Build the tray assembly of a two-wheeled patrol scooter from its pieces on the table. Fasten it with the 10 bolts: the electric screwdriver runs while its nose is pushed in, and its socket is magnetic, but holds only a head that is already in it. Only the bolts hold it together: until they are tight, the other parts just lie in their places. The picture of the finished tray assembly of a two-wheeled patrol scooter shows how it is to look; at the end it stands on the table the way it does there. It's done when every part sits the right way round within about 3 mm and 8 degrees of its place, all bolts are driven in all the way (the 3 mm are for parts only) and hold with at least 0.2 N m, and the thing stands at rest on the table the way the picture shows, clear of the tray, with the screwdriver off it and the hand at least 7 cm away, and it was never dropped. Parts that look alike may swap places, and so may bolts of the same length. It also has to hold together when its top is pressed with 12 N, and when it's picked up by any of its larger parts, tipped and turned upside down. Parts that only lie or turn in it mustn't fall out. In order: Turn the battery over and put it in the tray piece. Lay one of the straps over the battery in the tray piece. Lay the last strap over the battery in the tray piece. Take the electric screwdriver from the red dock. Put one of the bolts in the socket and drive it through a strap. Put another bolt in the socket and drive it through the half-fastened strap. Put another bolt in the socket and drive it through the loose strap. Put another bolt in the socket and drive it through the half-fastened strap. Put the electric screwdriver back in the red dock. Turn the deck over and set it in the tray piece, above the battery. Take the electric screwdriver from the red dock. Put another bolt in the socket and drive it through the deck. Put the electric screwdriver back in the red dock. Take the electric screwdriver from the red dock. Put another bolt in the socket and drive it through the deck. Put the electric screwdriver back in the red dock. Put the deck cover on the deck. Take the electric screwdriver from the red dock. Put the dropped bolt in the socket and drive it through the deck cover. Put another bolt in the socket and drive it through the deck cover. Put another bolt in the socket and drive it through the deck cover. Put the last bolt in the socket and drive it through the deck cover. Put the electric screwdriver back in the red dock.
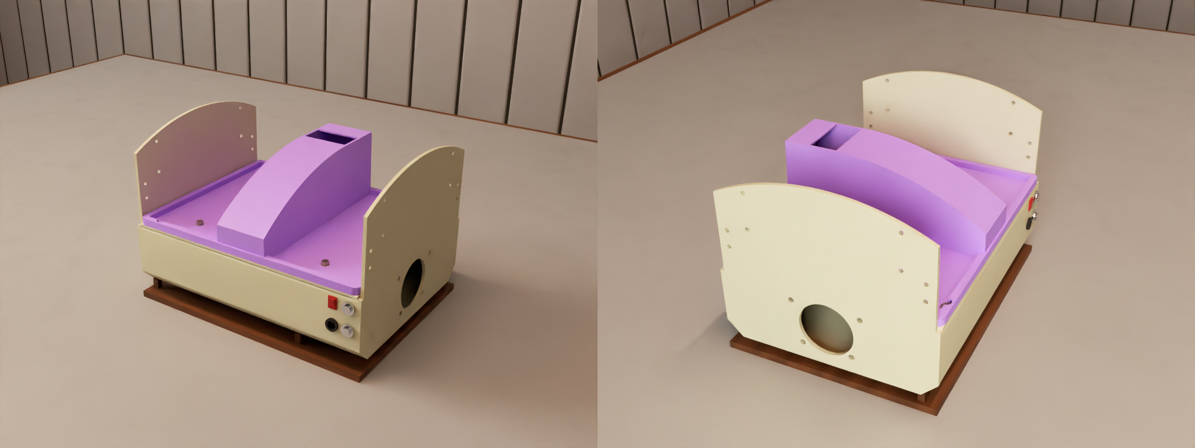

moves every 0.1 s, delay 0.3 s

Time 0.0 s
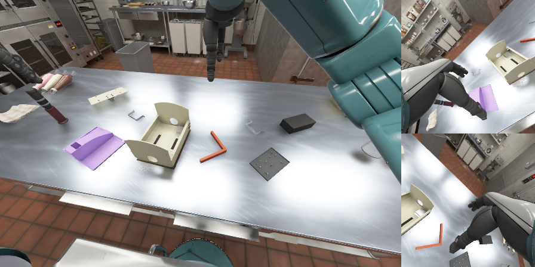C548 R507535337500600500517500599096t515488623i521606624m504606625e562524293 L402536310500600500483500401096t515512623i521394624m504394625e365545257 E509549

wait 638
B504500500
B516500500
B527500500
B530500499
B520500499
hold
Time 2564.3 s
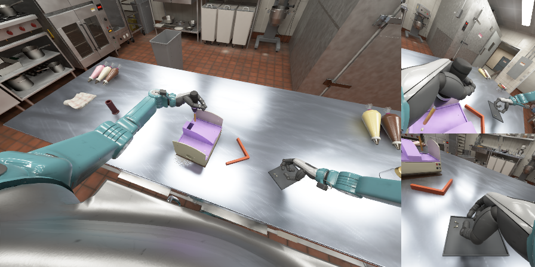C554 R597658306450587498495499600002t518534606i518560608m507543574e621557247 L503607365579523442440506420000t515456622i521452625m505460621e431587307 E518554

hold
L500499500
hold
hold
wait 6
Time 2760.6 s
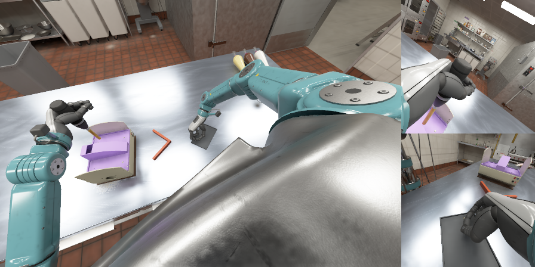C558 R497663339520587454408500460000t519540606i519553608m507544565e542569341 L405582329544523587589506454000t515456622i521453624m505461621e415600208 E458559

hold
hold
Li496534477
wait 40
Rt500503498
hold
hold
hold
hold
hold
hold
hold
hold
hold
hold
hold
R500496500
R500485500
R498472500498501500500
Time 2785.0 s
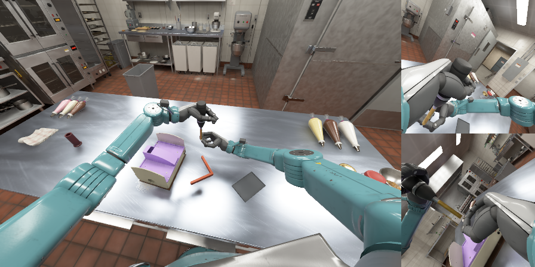C545 R499618355410483460459498591000t519540606i519553607m507544565e572585301 L512579349586522454452506413000t515456622i521453624m505461621e432579284 E489545

hold
L499499501
hold
hold
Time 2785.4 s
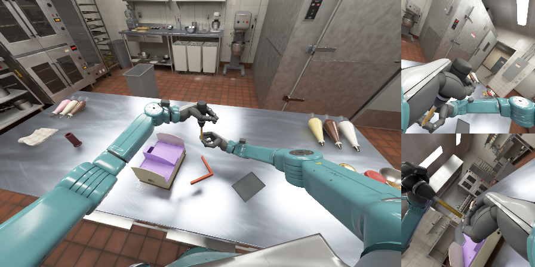C545 R499618355410483460460498591000t519540606i519553607m507544565e572585301 L513579349586521454452506413000t515456622i521453624m505461621e432578284 E489545

L499500499
hold
hold
L501500499
L501500500
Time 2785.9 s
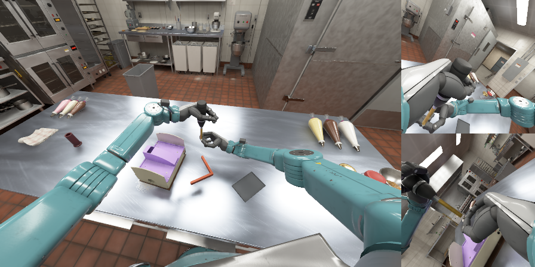C545 R499618355410483460460498591000t519540606i519553607m507544565e572585301 L513579349586521454452506413000t515456622i521453624m505461621e432578285 E489545

hold
L500497500
L499493500
L500489501
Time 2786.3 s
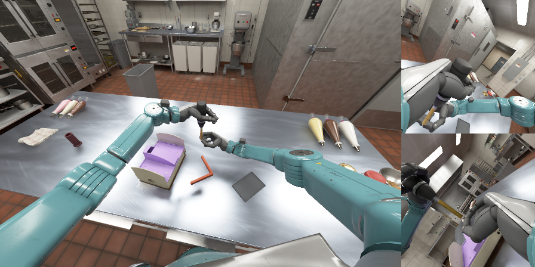C545 R499618355410483460459498591000t519540606i519553607m507544565e572585301 L513579349586522454452506413000t515456622i521453624m505461621e432579284 E489545

L502487502e497492504
L503488502
hold
hold
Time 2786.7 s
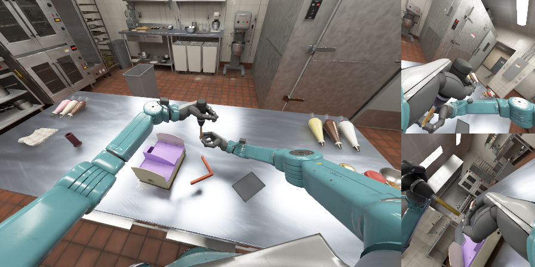C545 R499618355410483460459498591000t519540606i519553607m507544565e572585301 L513577350586522454452506413000t515456622i521453624m505461621e432578285 E489545

L500499500
hold
hold
hold
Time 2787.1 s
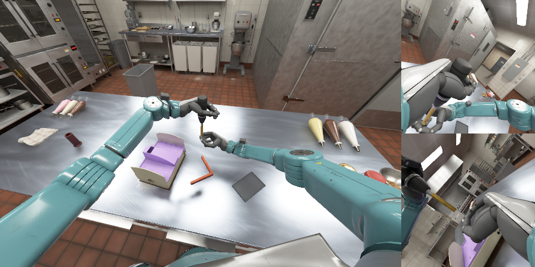C545 R499618355410483460460498591000t519540606i519553607m507544565e572585301 L513574350586522454452506413000t515456622i521453624m505461621e432576286 E489545

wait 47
Ri501497497
hold
hold
Ri500497498
Li496534477
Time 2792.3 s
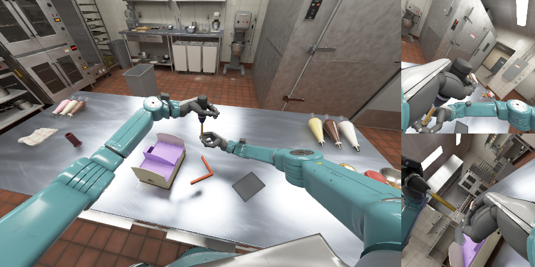C545 R499618355410483460459498591000t519540606i519553607m507544565e572585301 L513574350586522454452506413000t515456622i521453624m505461621e432576286 E489545

hold
hold
hold
hold
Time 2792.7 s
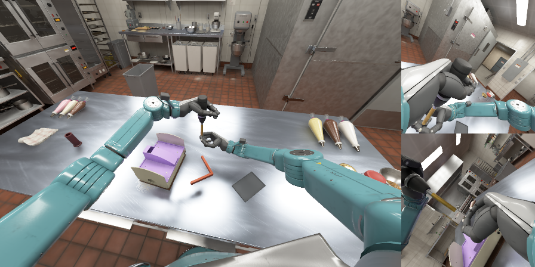C545 R499618355410483460459498591000t519540606i519553607m507544565e572585301 L513574350586522454452506413000t515456622i521452625m505461621e432576286 E489545

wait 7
R500501500499500501500
R500501499498500503500
R499501499497500505500
R499501500496500506500
R499501500496500506500
R500501499496500506500
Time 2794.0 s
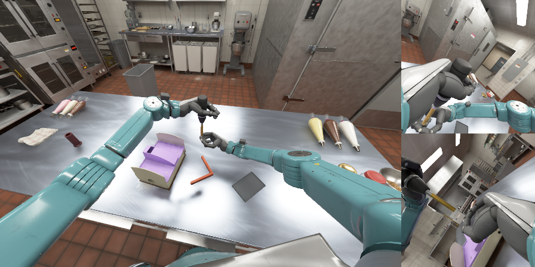C545 R499618355411479460459498591000t519540606i519553607m507544565e571586301 L513574350586522454452506413000t515456622i521452625m505461621e432576286 E489545

R500501499496500506500
R500501500496500505500
R499500500497500504500
hold
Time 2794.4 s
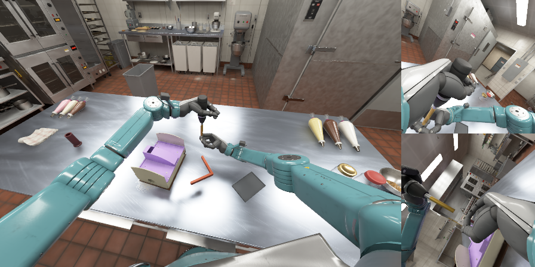C545 R499618355413469462459500591000t519540606i519553607m507544565e565589299 L513574350586522454452506413000t515456622i521452625m505461621e432576286 E489545

hold
hold
hold
hold
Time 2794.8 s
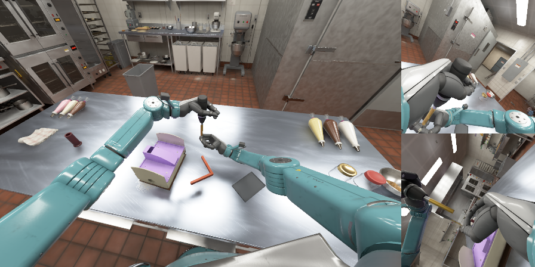C545 R498618355415464463459501591000t519540606i519553607m507544565e558591298 L513574350586522454452506413000t515456622i521452625m505461621e432576286 E489545

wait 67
R501499500502500498500
R501499500504500496500
R501499500504500495500
R501500500504500495500
R501501500504500495500
R500500500504500495500
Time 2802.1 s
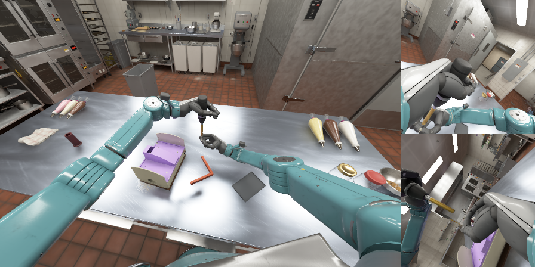C545 R499617355414467462459500591000t519540606i519553607m507544565e562590299 L513574350586521454452506413000t515456622i521453625m505461621e432576286 E489545

R500500500504500495500
R501500500504500495500
R500500500504500496500
R500499500503500497500
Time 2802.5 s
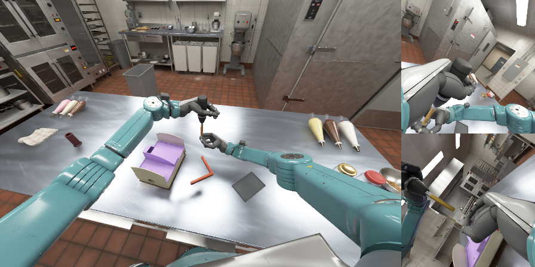C545 R499618355412476460459498591000t519540606i519553607m507544565e567588300 L513574350586521454452506413000t515456622i521453625m505461621e432576286 E489545

R500499500502500498500
hold
hold
hold
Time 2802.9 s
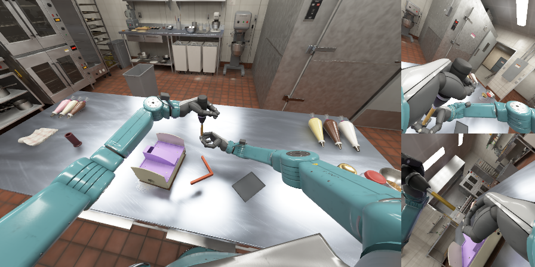C545 R499618355410484459459495591000t519540606i519553607m507544565e571586301 L513574350586521454452506413000t515456622i521453625m505461621e432576286 E489545

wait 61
R500500500499500501500
R500500500498500504500
R500501500497500506500
R499501499496500506500
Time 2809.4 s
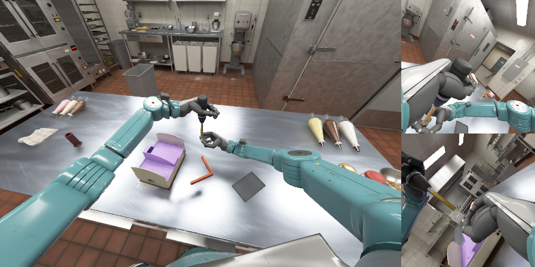C545 R499618355410484459459495591000t519540606i519553607m507544565e571586301 L513574350586522454452506413000t515456622i521453625m505461621e432576286 E489545

R498500499495500507500
R499500499496500507500
R499500499497500506500
R499500499497500504500e478504496
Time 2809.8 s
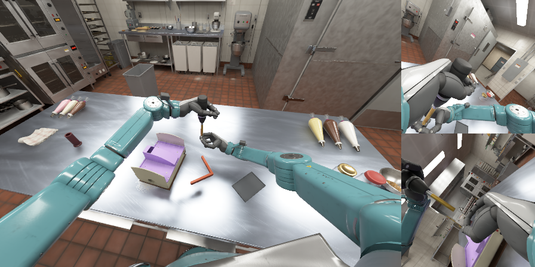C545 R499618355412475460460496591000t519540606i519553607m507544565e566588300 L513574350586522454452506413000t515456622i521453625m505461621e432576286 E489545

R499499498497500503500
R500498498499500503500e492502498
hold
hold
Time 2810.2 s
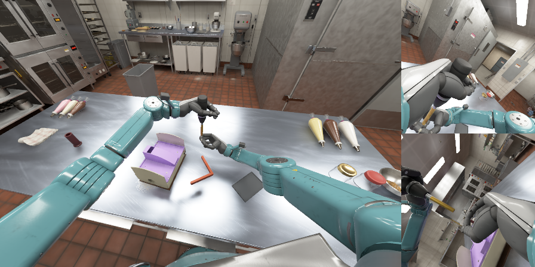C545 R498618355414466461460498592000t519540606i519553607m507544565e556591298 L513574350586522454452506413000t515456622i521453625m505461621e432576286 E489545

hold
hold
hold
hold
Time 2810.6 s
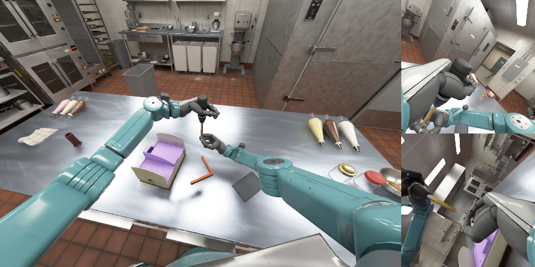C545 R498617355415464462460497592000t519540606i519553607m507544565e554591298 L513574350586521454452506413000t515456622i521453625m505461621e432576286 E489545

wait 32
Rt500503499
hold
hold
hold
hold
hold
hold
hold
hold
hold
hold
hold
hold
hold
hold
hold
hold
hold
hold
hold
hold
hold
hold
hold
hold
hold
hold
R500500500
R500500501501500498500e513497503
R500500500503500496500
R502500500504500495500
R502500500503500495500
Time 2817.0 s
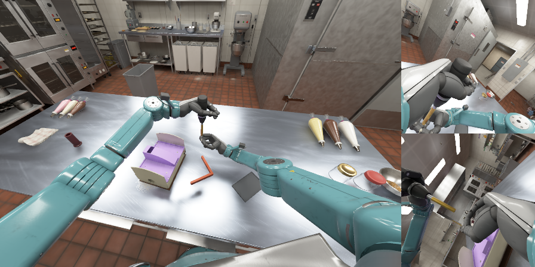C545 R498617355415465462460497592000t519540606i519553607m507544565e554591298 L513574350586521454452506413000t515456622i521453624m505461621e432576286 E489545

R501500500503500495500
R501499500504500495500
R500499500504500496500
R500500500503500496500
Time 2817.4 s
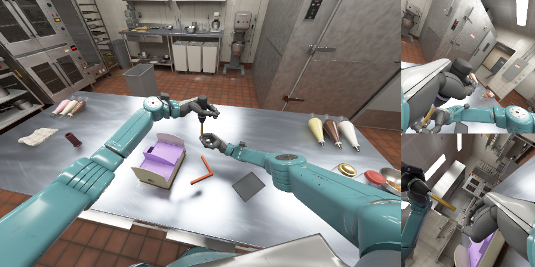C545 R499618355413473460460496591000t519541606i519553607m507544565e563589300 L513574350586521454452506413000t515456622i521453624m505461621e432576286 E489545

hold
hold
hold
hold
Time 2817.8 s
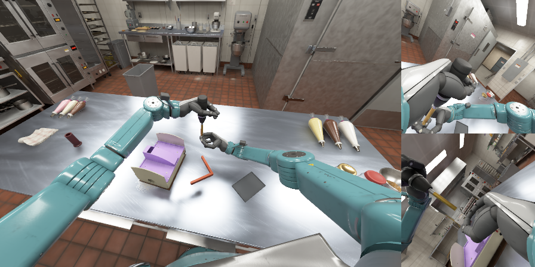C545 R499618355411480459459494591000t519541606i519553607m507544565e568587301 L513574350586521454452506413000t515456622i521453624m505461621e432576286 E489545

hold
Ri501497499
hold
hold
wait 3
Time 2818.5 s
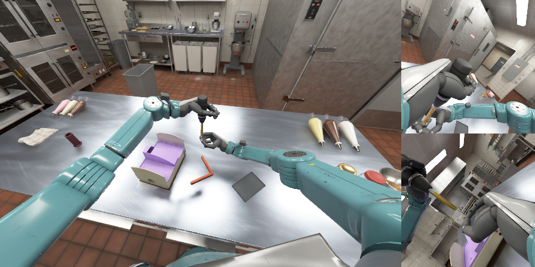C545 R499618355411480459459494591000t519540606i520553608m507544565e568586301 L513574350586522454452506413000t515456622i521453624m505461621e432576286 E489545

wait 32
Rt501503498
hold
hold
hold
hold
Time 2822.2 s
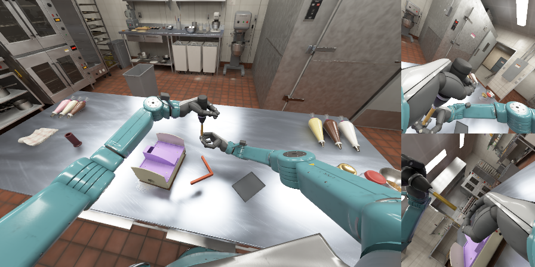C545 R499618355411480459459494591000t519540606i520553608m507544565e568586301 L513574350586522454452506413000t515456622i521453624m505461621e432576286 E489545

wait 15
Li496534477
hold
hold
hold
L500500500
L500504498
L500508496500502500500
L500511496
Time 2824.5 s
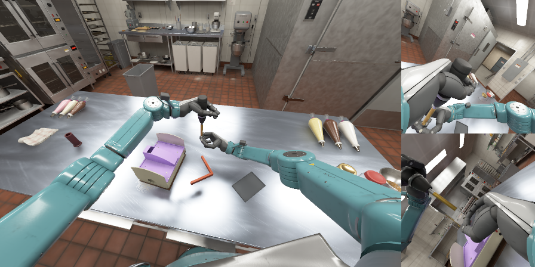C545 R499618355411480459459494591000t519540606i520553608m507544565e568586301 L513574350586522454452506413000t515456622i521452625m505461621e432576286 E489545

L500510498
L500508499500501501500
R500499500 L500505499
L500503500
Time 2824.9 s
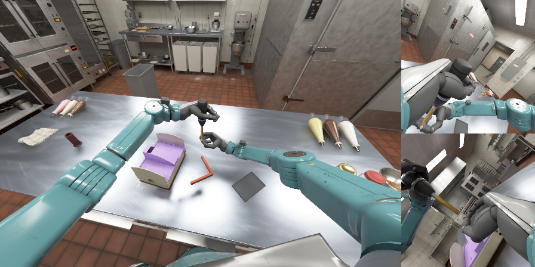C545 R499618355411480459459494591000t519540606i520553608m507544565e568586301 L513578349585521452450506414000t515456622i521452625m505461621e432577285 E489545

L500502499
hold
L499500499
hold
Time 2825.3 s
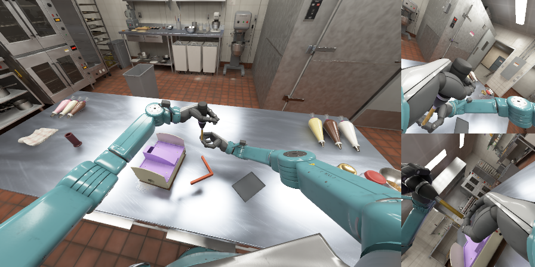C545 R499618355411480459459494591000t519540606i520553608m507544565e569586301 L513580349585521452449506414000t515456622i521452625m505461621e433578285 E489545

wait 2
L500500499
L501500499
L502499500
L502499501
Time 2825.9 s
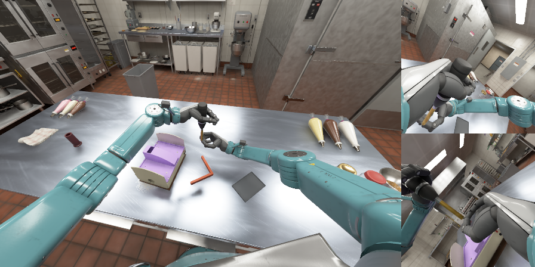C545 R499618355411480459459494591000t519540606i520553608m507544565e569586301 L513580348585521452449506414000t515456622i521452625m505461621e433578285 E489545

L501500501
L499500501
L499499501501500500500
L498499500
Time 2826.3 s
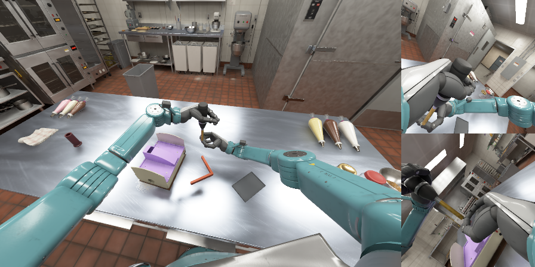C545 R499618355411480459459494591000t519540606i520553608m507544565e569586301 L514580348585521452449506414000t515456622i521452625m505461621e433578285 E489545

L498499499
hold
L499500499
L500500498
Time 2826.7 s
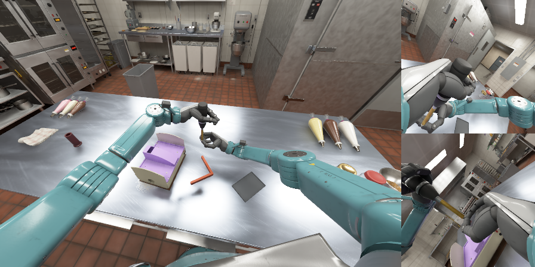C545 R499618355411480459459494591000t519540606i520553608m507544565e569586301 L513580348585521452449506414000t515456622i521452625m505461621e433578285 E489545

L501501499
hold
L501500501
L501499501
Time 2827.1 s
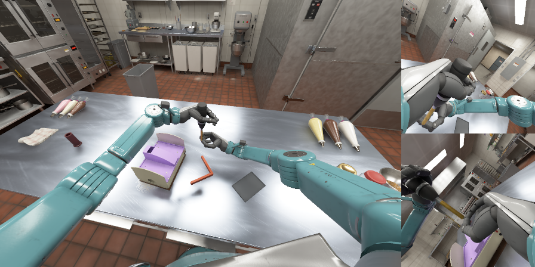C545 R499618355411480459459494591000t519540606i520553608m507544565e569586301 L513580348585521452450507414000t515456622i521452625m505461621e433579284 E489545

L501499501
L500499501
L499499500
L498500500
